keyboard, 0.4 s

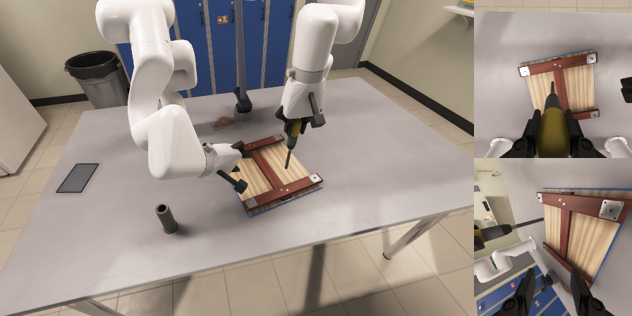R -5 472 457, 57 59 57, -58 78 -23, 50. L 165 388 516, -1 100 0, -98 -1 -22, 34. Camera 658, -1 71 71, 100 2 0

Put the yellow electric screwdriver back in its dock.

R> d44 r16 s4 i21 e10 j13 x1 L> a1 f3 x34
